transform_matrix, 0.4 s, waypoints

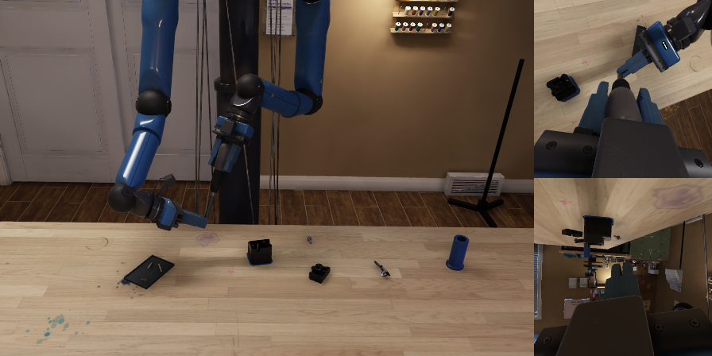R 464 -84 107, -22 86 -45, -91 -35 -22, 2. L 410 -33 257, 49 -34 -80, -48 -88 8, 38. Base. Camera 1616 54 877, -88 3 -48, 2 100 3
right matrix: 0.351 -0.911 -0.217 0.464 -0.364 -0.346 0.864 -0.084 -0.863 -0.224 -0.453 0.107; gripper: 0.002
left matrix: 0.730 -0.476 0.490 0.410 -0.341 -0.875 -0.343 -0.033 0.593 0.084 -0.801 0.257; gripper: 0.038
base: 0.000 0.000 0.000

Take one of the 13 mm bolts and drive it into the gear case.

right matrix: 0.349 -0.911 -0.219 0.464 -0.359 -0.346 0.867 -0.083 -0.866 -0.224 -0.447 0.109; gripper: 0.000
left matrix: 0.730 -0.479 0.488 0.410 -0.339 -0.873 -0.350 -0.032 0.594 0.089 -0.800 0.258; gripper: 0.000
